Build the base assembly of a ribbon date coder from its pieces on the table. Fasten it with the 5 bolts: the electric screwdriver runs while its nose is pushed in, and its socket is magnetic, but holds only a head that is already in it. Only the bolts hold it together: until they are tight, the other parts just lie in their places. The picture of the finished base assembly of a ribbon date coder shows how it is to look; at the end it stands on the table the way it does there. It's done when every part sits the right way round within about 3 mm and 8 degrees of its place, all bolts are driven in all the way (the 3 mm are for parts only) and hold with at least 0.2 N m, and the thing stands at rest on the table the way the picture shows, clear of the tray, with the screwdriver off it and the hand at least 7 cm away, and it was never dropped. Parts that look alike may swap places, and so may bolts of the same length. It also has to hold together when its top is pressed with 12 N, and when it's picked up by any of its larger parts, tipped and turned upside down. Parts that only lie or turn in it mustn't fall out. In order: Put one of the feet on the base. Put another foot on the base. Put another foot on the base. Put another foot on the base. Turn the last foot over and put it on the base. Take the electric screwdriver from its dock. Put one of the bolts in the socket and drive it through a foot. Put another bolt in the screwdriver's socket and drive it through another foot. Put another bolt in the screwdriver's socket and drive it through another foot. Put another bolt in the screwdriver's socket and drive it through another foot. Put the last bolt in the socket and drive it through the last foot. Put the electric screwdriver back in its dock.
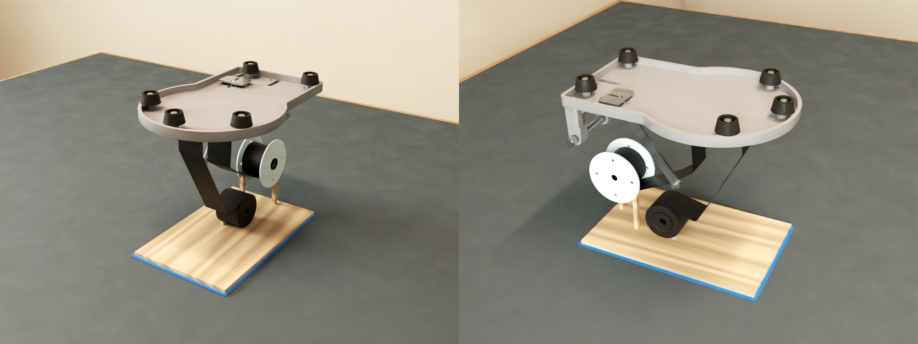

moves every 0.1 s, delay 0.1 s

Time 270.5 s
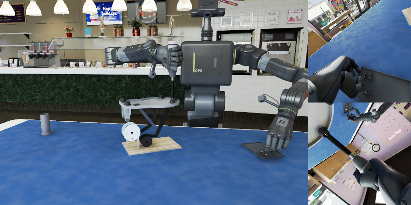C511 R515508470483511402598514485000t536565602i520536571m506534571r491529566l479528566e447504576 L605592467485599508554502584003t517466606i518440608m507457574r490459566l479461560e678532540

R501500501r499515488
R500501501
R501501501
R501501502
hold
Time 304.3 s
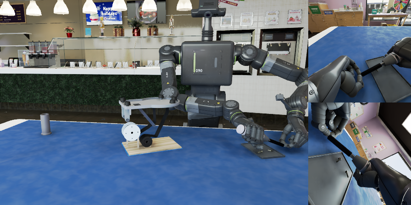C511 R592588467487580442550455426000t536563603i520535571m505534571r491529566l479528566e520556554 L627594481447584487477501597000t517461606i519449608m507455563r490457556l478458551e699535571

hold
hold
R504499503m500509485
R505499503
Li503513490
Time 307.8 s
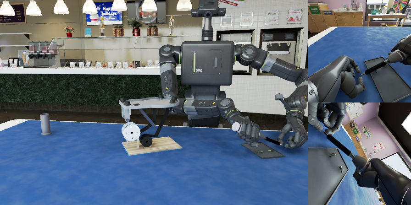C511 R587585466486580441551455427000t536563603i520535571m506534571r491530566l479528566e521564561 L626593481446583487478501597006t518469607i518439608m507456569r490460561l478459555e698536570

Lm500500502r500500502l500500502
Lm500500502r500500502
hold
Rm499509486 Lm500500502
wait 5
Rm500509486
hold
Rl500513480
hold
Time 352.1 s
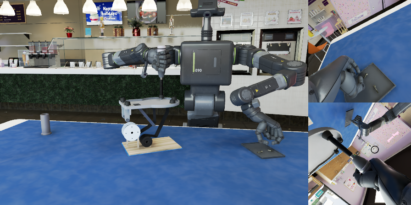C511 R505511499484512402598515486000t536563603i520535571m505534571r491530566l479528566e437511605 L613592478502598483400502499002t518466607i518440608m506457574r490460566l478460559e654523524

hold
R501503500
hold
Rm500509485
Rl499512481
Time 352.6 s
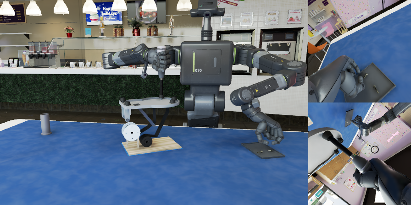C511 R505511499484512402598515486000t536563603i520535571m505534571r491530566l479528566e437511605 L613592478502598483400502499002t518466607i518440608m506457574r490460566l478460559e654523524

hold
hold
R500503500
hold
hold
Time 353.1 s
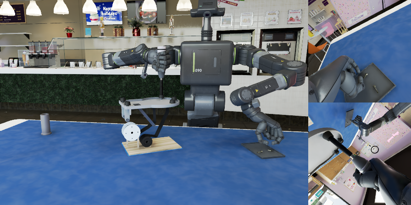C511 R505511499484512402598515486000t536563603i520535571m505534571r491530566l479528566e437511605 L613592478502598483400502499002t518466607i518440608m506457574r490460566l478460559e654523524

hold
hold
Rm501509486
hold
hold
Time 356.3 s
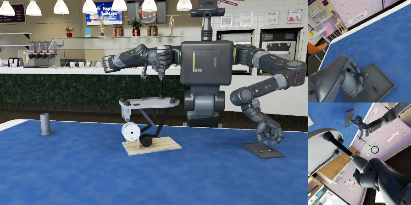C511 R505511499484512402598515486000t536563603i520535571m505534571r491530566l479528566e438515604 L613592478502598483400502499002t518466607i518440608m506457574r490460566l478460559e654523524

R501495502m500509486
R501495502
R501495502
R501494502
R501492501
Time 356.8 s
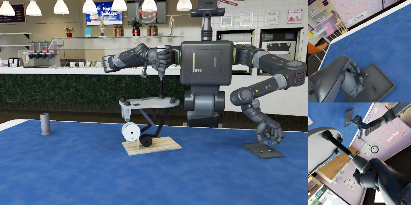C511 R505510499484511402598515486000t536563603i520535571m505534571r491530566l479528566e438515605 L613592478502598483400502499002t518466607i518440608m506457574r490460566l478460559e654523524

R501491501
R501490501
R501488501
R501486501
R502485501m500509486
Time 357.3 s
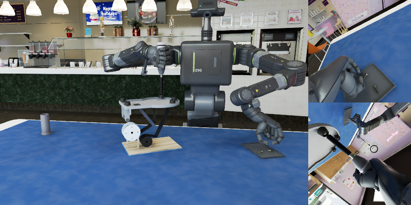C511 R505506499484511402598514485000t536563603i520535571m505534571r491530566l479528566e438514604 L613592478502598483400502499002t518466607i518440608m506457574r490460566l478460559e654523524

R502487501
R501491501
R501496501
hold
hold
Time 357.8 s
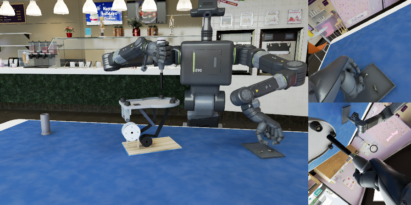C511 R505502499484511402598514485000t536563603i520535571m505534571r491530566l479528566e438513603 L613592478502598483400502499002t518466607i518440608m506457574r490460566l478460559e654523524

hold
hold
hold
hold
Rl499512480
hold
hold
hold
hold
hold
hold
hold
hold
hold
hold
hold
hold
hold
hold
hold
hold
Ri502510484
hold
hold
hold
hold
hold
hold
hold
hold
hold
hold
hold
hold
Ri501510483
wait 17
L501500498
L501502495
L501506494
L501508496
L501509499
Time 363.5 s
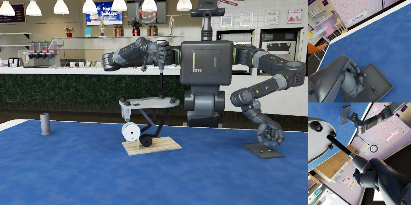C511 R505502499484511402598514485000t536563603i519535571m505534571r491530566l479528566e438513603 L613593476502598483400502499002t518466607i518440608m506457574r490460566l478460559e653524524

Ri502510484 L501508501
L501507501
L501504501
hold
hold
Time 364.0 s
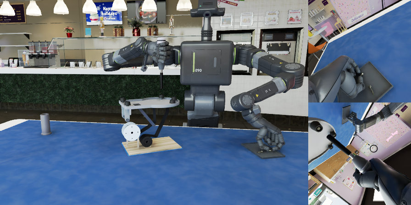C511 R505502499484511402598514485000t536563603i520535571m505534571r491530566l479528566e438513603 L613597475502598483400502499002t518466607i518440608m506457574r490460566l478460559e652526524

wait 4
Li500501501
hold
hold
hold
Lt500499500i500503500
Rl498512480 Lt500496500i501505500
Li501505500
L501500500t500496500i501505500
Rl499512480 Li500504500
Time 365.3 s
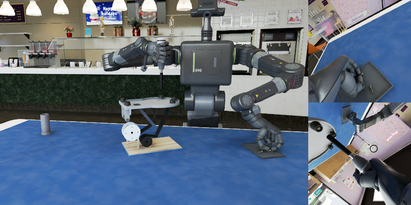C511 R505502499484511402598514485000t536563603i520535571m505534571r491530566l479528566e438513603 L613597476502598483400502499000t518463607i519445608m506457574r490460566l478460559e652526524

Lt500497500
Lt500499498i500502498
Ri501510483 Lt501495496i501506496m500500498r500500498l501500499
Lt501490493i502510493m500500497r500500497l501500497
Lt501489493i502511493m500500497
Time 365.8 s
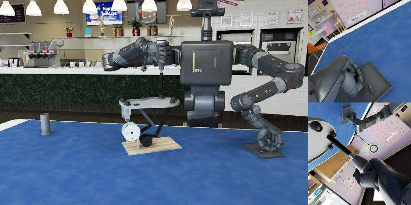C511 R505502499484511402598514485000t536563603i520535571m505534571r491530566l479528566e438513603 L613597475502598483400502499000t518462606i519447608m506456574r490460565l478460559e652526524

L501500501t501488493m500500497r500500497
Lm500500497r500500497l500500498
Lm500500497l500500498
Lm500500497r500500497l500499498
Rl500513480 Lm500500497l500499498
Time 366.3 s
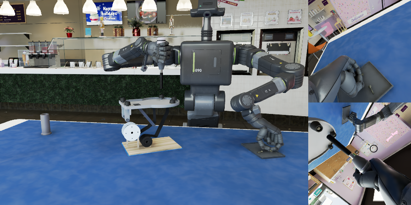C511 R505502499484511402598514485000t536563603i519535571m505534571r491530566l479528566e438513603 L613597476502598483400502499000t518461606i520448608m506456569r490460561l479460555e652526524

Ri502510483 Lm500500497r500499497l500499498
Lm500500497l500499498
Ll500499498
Rl499512480 Lm500499498r499499499e502548519
hold
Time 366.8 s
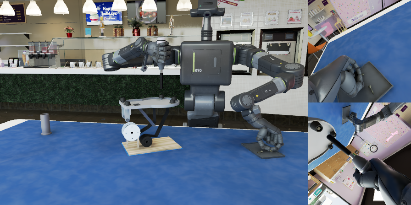C511 R505502499484511402598514485000t536563603i520535571m505534571r491530566l479528566e438513603 L613597476502598483400502499000t518461606i520448608m506456564r490459557l478459552e652526524

Lm500499499r500499499
L504500501r500498499
Rl499512480 L501499501
L501496501
L501493501
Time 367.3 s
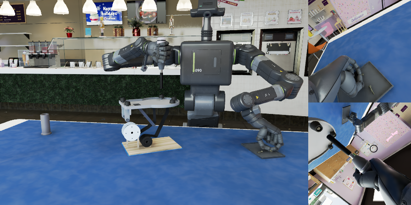C511 R505502499484510402598514485000t536563603i520535571m505534571r491530566l479528566e438513603 L613597476502598483400502499000t518461606i520448608m506455563r490457556l478458551e652538529

L501490500
L501490501
L501492501
L501495501
hold
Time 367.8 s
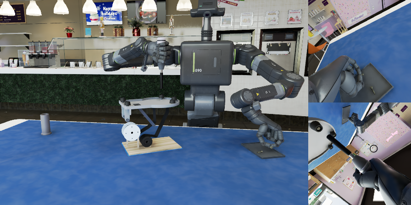C511 R505502499484510402598514485000t536563603i520535571m505534571r491530566l479528566e438513603 L613593476502598483400502499000t518461606i520448608m506455563r490457556l478458551e653537528

Lt502489494
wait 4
Rl498512480
hold
hold
Rl499512480 Li502512492
hold
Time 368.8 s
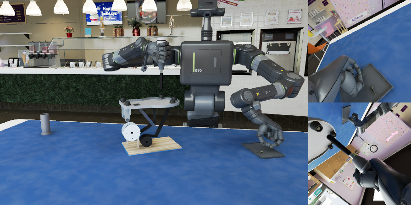C511 R505502499484511402598514485000t536563603i520535571m505534571r491530566l479528566e438513603 L613593476502598483400502499000t518461606i520448608m506455563r490457556l478458551e653537528

hold
hold
hold
hold
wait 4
R501498501501501499500 L501499500500501500500
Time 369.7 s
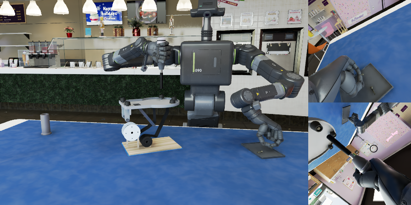C511 R505502499484511402598514485000t536563603i520535571m505534571r491530566l479528566e438513603 L613593476502598483400502499000t518461606i519448608m507455563r490457556l478458551e653537528

R502495499503503497500i501510483l500513480 L502498500499504500500
R505492495506505494500 L503498501497508500500
R516493491511508491500 L506498501495514501500
R527497487515512489500 L508498501494519502500
R537504485518515489500 L511498501493523503500
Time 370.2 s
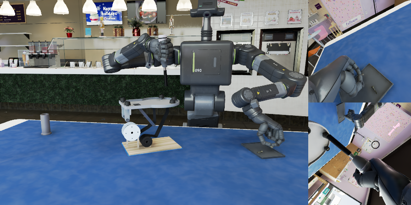C511 R508501496477522405597507478000t536563603i519535571m505534571r491530566l479528566e440514596 L614593476499598478401502513000t518461606i519448608m507455563r490457556l478458551e657536529

R542509484519517490500l499512480 L512498502493525503500e539488515
R546515486519518491500 L512498503493526504500t501489494
R548520488518518491500 L511498504493526505500
R548525490516518491500 L511499505493525505500
R547528491514517491500 L510499505493525505500
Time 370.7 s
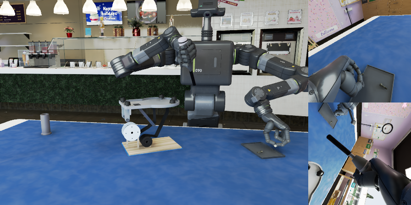C511 R529509489459554426588503453000t536563603i519535571m505534571r491530566l479528566e459517563 L618592476482594471415500553000t518461606i519448608m507455563r490457556l478458551e676531538

R547530492511515491500 L510500505494525505500
R546531493507513490500e545513473 L509501505495524506500
R544533493503510489500r498514489l498512480 L509500504495524506500
R541534492500508488500 L508500504495524506500
R539537491498506487500 L508501504496523506500
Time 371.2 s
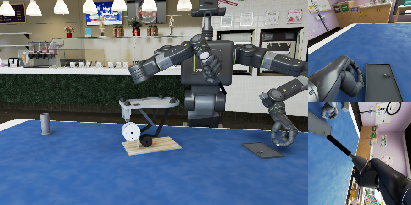C511 R549524485454569444576498435000t536563603i519535571m505534571r491530566l479528566e483523546 L621592479464589473441501581000t518461606i519448608m507455563r490457556l478458551e692525552

R537538489496505486500m501509486 L508502503497522506500
R535540487495503486500i502510483 L508502502498520506500
R533541486494502487500 L507501500499516505500
R530542485494501487500m500509486l499512480e519530509 L507499499499510504500
R528543483494501487500 L506499500499505502500
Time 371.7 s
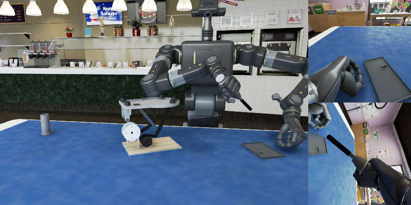C511 R569546479466575444567477429000t536563603i520535571m506534571r491530566l479528566e497538546 L625593481447584486475501597000t518461606i519448608m507455563r490457556l478458551e699520560

R526544482495501487500
R523544482496501488500
R521546482498501488500e521523511
R518546483499501489500 Le499497497
R515543486500501490500
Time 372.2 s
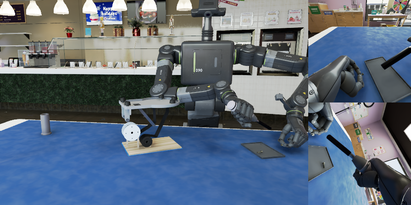C511 R582569469479578441557460428000t536563603i520535571m506534571r491530566l479528566e508551552 L626593481446583487478501597000t518461606i519448608m507455563r490457556l478458551e699519561

R511536490501502492500 L499498500
R507527495501502494500e513507504
R505516499501501496500l500513481 Li503512491
Rm499509486
R500501502
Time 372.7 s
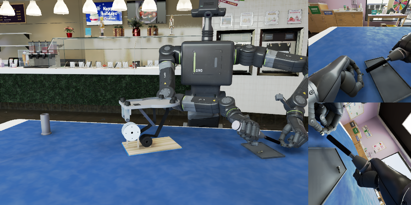C511 R587585465486580442550456426000t536563603i520535571m506534571r491530566l479528566e516557555 L626593481446583487478501597000t518461606i519448608m507455563r490457556l478458551e699519560

hold
hold
hold
Rl499512481
hold
Rm500509486
hold
Rl499512481
hold
Rr499514488 Lt500490494
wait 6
Rr498514488
hold
hold
Rl498512481
hold
hold
Ri502510484
Rl499513481
Lt500490495
Rr498514489
hold
hold
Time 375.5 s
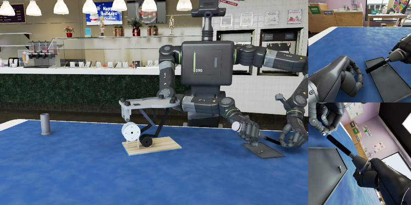C511 R587585465486580442551456426000t536563603i520535571m505534571r491530566l479528566e516557555 L626593481446583487478501597000t518461606i519448608m507455563r490457556l478458551e699519560

hold
hold
hold
hold
Rl499513481
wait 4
Rr499514488
hold
hold
R500498501
R502499501
R504501502
R506503503 L500498501
R507503503
R507502502 Li503512490
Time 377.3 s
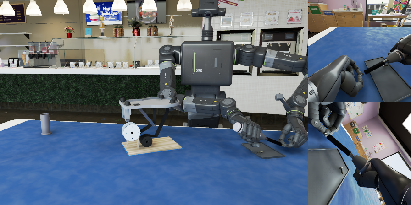C511 R588586466486580442550456426000t536563603i520535571m505534571r491530566l479528566e518557555 L626593481446583487478501597000t518461606i519448608m507455563r490457556l478458551e699519560

R508501502
R507501503
R505500503
hold
R503498503499500500500
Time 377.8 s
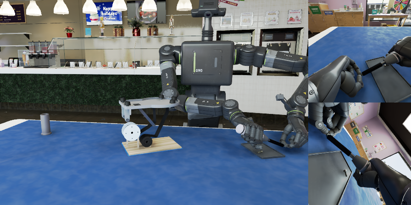C511 R591588466486581442550456426000t536563603i520535571m505534571r491530566l479528566e520558556 L627594481446583487477501597000t516461606i519448608m507455563r490457556l478458551e699518561

R503499503i501510483r498514489
R504499503
R504499503500500501500
L495496501
hold
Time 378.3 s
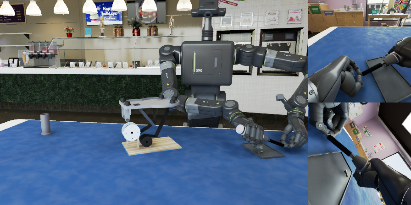C511 R592588466487581442550455426000t536563603i519535571m505534571r491530566l479528566e521558556 L627594481446583487477501597000t516461606i519448608m507455563r490457556l478458551e699518561

R503499502
R504499502
Rl499513482
R503499503
R503499503r498514488
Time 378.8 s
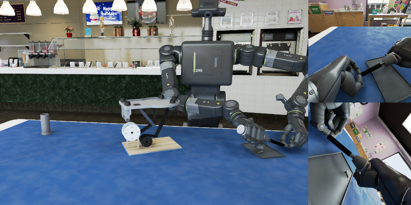C511 R592588466487581442550455426000t536563603i519535571m505534571r491530566l479528566e521558556 L627594481446583487477501597000t516461606i519448608m507455563r490457556l478458551e699518561

R504499503
Rl499512481
Ri502510484
R503499503
R504499503
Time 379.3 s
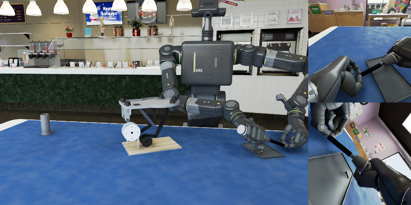C511 R593588466488581442550455426000t536563603i519535571m505534571r491530566l479528566e521558556 L627594481447583487477501597000t517461606i519448608m507455563r490457556l478458551e699518561

Rr499514488
hold
R503499503
hold
Lt502491496
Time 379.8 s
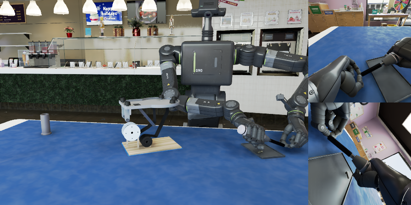C511 R593588466488581442550455426000t536563603i520535571m505534571r491530566l479528566e522558556 L627594481447583487477501597000t517461606i519448608m507455563r490457556l478458551e699518561

Re545536546
hold
Lt501491496
hold
hold
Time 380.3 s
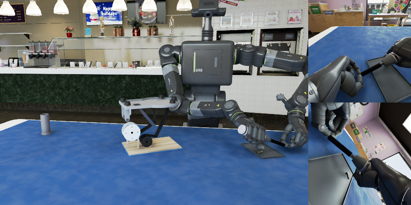C511 R593588466488581442551455426000t536563603i520535571m505534571r491530566l479528566e531567567 L628594481446583487477501597000t517461606i519448608m507455563r490457556l478458551e699518561

hold
hold
hold
Rm501509486
hold
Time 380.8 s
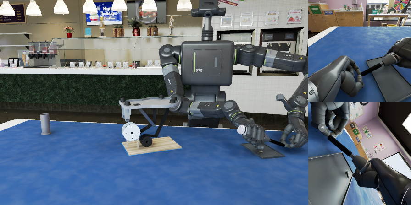C511 R593588466488581442551455427000t536563603i520535571m505534571r491530566l479528566e531567568 L627594481447583487477501597000t517461606i519448608m507455563r490457556l478458551e699518561

hold
R501498502
R500497502m500509486l499512480e498497495 L494497501t501493497i502509493
R499497502 Lt500498499i500503498
Re496495493 L494497501t500501500i500499500
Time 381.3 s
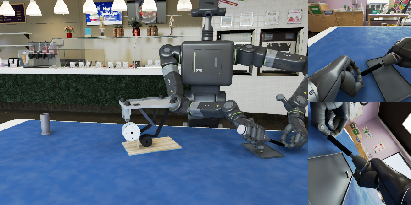C511 R592588466488581442551455427000t536563603i520535571m506534571r491530566l479528566e531567567 L627594481446583487477501597000t517461606i519448608m507455563r490457556l478458551e699518561

Lt500502500i500499500
R500497502e496495493 Lt500503500i500498500
R495495501 Lt500503500i500497500
R490493500i502509483e488495493 Lt500505500i499493500m500500502r500501502l500501501
R487492499e486494493 Lt500502500i499493500m500501506r500503503l501502503
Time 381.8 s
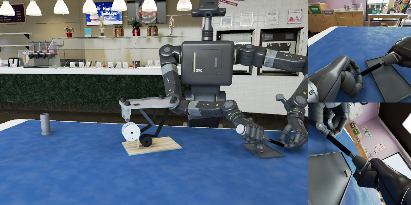C511 R591588466487580442551455426000t536563603i520535571m506534571r491530566l479528566e527566564 L627594481446583487477501597000t517464606i519445608m507455563r490457556l478458551e699518561

R487492499 Li499496500r500502507l501502505
R491494500m499509486e491496495 Lm500500506r500500505l500501503
Li500501500m500500502r500500503
Lm500500502r500500502l500500502
Lm500500502r500500502
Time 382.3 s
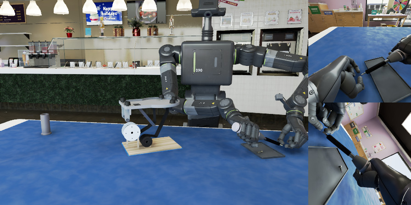C511 R587586465486580442551455426000t536563603i520535571m505534571r491530566l479528566e521564562 L626593481446583487478501597003t517466606i518439608m507456570r490459562l478460555e699518560

Lr500500502
Lm500500502r500500502l500500502
Rr498514489 Lm500500502
Lr500501501
Lm500500502r500501501l501500501
hold
Rm500509486
hold
hold
hold
hold
hold
hold
Rr498514488
hold
hold
hold
hold
hold
Ri501510483
hold
hold
hold
hold
hold
hold
hold
Rr499514489
hold
Ri502510483
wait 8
Rr498514488
hold
hold
hold
hold
hold
Le499495496
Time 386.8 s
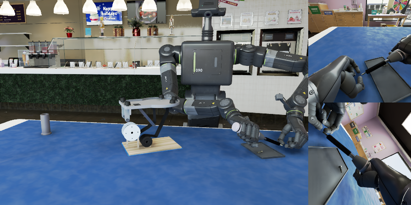C511 R587586465486580442551455426000t536563603i520535571m505534571r491530566l479528566e522564562 L626593481446583487478501597003t517466606i518440608m507456574r490460566l479461559e699518560

Le498490493
Rm501509487 Le497487491
Le497486491
L499499501e496486491
Le495486491
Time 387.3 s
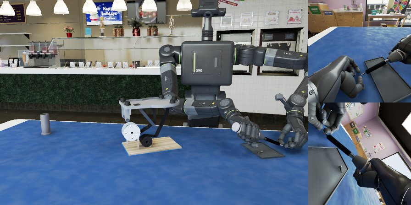C511 R587586465486580442551455426000t536563603i520535571m506534571r491530566l479528566e521564562 L626593481446583487478501597003t517466606i518440608m507456574r490460566l479461559e698514557

Rm500509486 Le495486490
Le495486490
Le494487490
Le493485490
Le493486490
